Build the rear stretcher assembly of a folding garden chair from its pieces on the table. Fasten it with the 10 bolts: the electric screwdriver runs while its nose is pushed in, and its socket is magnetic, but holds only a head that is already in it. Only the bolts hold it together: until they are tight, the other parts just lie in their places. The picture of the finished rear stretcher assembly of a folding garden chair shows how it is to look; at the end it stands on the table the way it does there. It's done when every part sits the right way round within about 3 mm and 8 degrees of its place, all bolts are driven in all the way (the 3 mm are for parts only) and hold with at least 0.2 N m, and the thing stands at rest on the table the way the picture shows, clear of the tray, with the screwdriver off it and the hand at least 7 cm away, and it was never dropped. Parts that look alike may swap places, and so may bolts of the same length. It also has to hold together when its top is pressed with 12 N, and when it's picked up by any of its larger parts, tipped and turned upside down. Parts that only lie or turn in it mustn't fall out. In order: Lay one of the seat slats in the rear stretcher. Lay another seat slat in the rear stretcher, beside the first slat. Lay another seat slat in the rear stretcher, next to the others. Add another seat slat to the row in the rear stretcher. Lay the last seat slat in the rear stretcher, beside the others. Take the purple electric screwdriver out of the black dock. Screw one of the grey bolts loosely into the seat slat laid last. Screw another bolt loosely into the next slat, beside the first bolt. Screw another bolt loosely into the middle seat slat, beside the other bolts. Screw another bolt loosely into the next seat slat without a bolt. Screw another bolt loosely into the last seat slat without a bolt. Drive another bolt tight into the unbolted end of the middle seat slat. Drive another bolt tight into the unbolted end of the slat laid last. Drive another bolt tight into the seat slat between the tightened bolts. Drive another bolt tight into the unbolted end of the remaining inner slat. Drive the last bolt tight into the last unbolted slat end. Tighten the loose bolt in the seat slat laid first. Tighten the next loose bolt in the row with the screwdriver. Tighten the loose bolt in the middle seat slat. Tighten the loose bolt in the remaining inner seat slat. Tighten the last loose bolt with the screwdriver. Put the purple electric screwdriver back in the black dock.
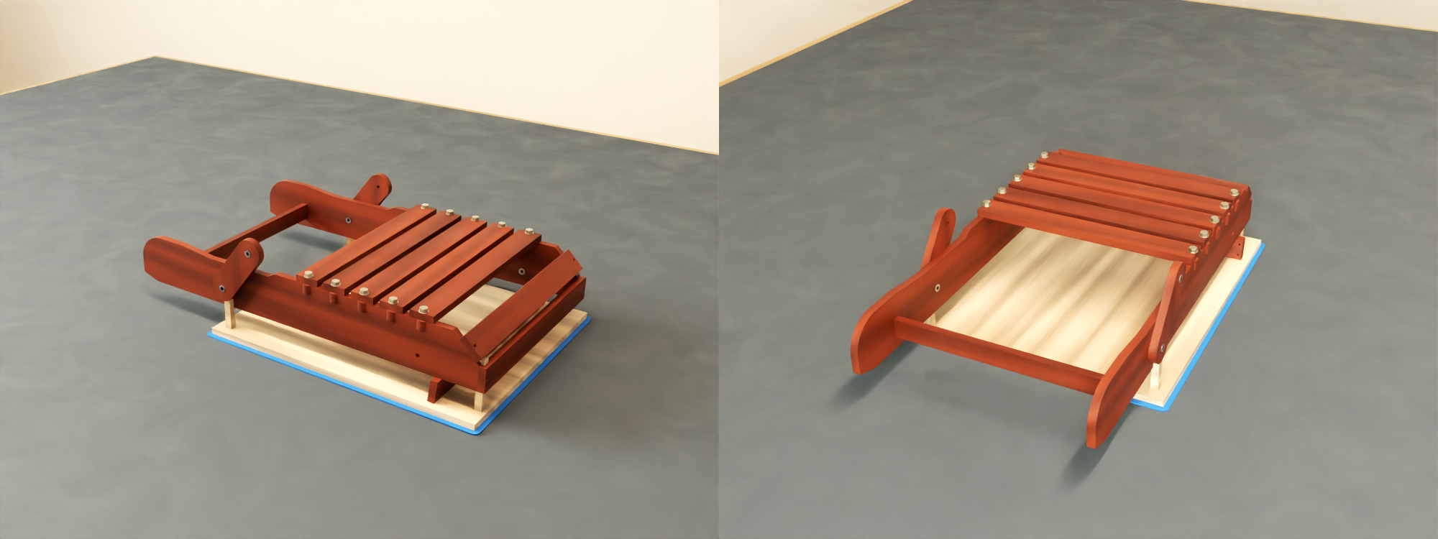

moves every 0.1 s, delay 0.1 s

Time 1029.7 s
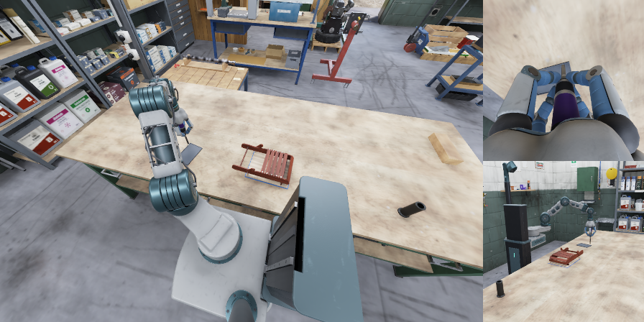C553 R416664421501600502600499502021t500480656i519500656m500520655r481500654e433573354 E425554

Ri461499470m503462472r535499475
Ri461499470m503462472r535499475
Ri461499470m503462472r535499475
Ri461499470m503462472r535499475
Ri461499470m503462472r535499475
Ri461499470m503462472r535499475
Ri461499470m503462472r535499475
Ri461499470m503462472r535499475
Ri461499470m503462472r535499475
Ri461499470m503462472r535499475
Ri461499470m503462472r535499475
Ri461499470m503462472r535499475
Ri461499470m503462472r535499475
Ri461499470m503462472r535499475
Ri461499470m503462472r535499475
Ri461499470m503462472r535499475
Ri461499470m503462472r535499475
Ri461499470m503462472r535499475
Ri461499470m503462472r535499475
R499499500i461499470m503462472r535499475
Ri461499470m503462472r535499475
Ri461499470m503462472r535499475
Ri461499470m503462472r535499475
Ri461499470m503462472r535499475
Ri461499470m503462472r535499475
Ri461499470m502462472r535499475
Ri461499470m502462472r535499475
Ri461499470m502462472r535499475
Ri461499470m502462472r535499475
Ri461499470m502462472r535499475
Ri461499470m502462472r535499475
Ri461499470m502462472r535499475
Ri461499470m502462472r535499475
Ri461499470m502462472r535499475
Ri461499470m502462472r535499475
Ri461499470m502462472r535499475
Ri461499470m502462472r535499475
Ri461499470m502462472r535499475
Ri461499470m502462472r535499475
Ri461499470m502462472r535499475
R501499500i461499470m502462472r535499475
Ri461499470m502462472r535499475
Ri461499470m502462472r535499475
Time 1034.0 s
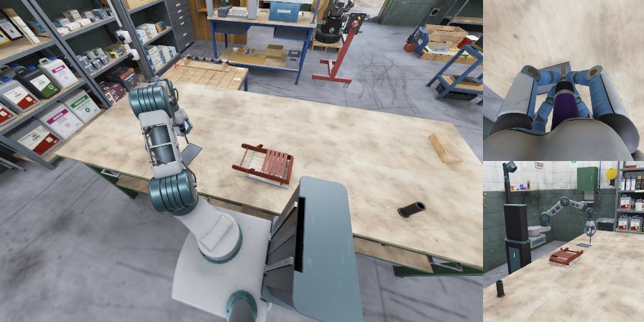C553 R416664421501600502600499502021t500480656i519500656m500520655r481500654e433573354 E425554

Ri461499470m502462472r535499475
Ri461499470m502462472r535499475
Ri461499470m502462472r535499475
Ri461499470m502462472r535499475
Ri461499470m502462472r535499475
Ri461499470m502462472r535499475
Ri461499470m502462472r535499475
Ri461499470m502462472r535499475
Ri461499470m502462472r535499475
Ri461499470m502462472r535499475
Ri461499470m502462472r535499475
Ri461499470m502462472r535499475
Ri461499470m502462472r535499475
Ri461499470m502462472r535499475
Ri461499470m502462472r535499475
Ri461499470m502462472r535499475
Ri461499470m502462472r535499475
Ri461499470m502462472r535499475
R500498499i461499470m502462472r535499475
Ri461499470m502462472r535499475
Ri461499470m502462472r535499475
Ri461499470m502462472r535499475
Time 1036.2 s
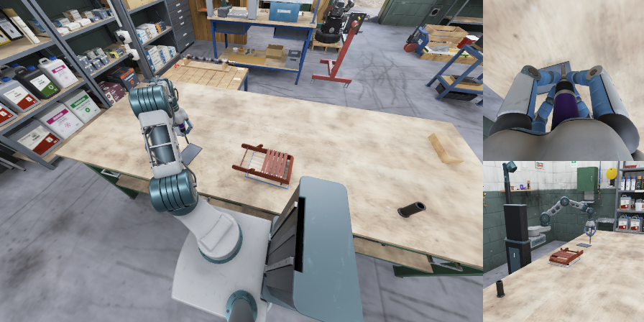C553 R416664421501600503600499502021t500480656i519500656m500520655r481500654e433572354 E425554

Ri461499470m502462472r535499475
Ri461499470m502462472r535499475
Ri462499470m502462472r535499475
Ri462499470m502462472r535499475
Ri461499470m502462472r535499475
Ri461499470m502462472r535499475
R500500500i461499470m502462472r535499475
Ri462499470m502462472r535499475
Ri462499470m502462472r535499475
Ri462499470m502462472r535499475
Ri461499470m502462472r535499475
Ri462499470m502462472r535499475
Ri462499470m502462472r535499475
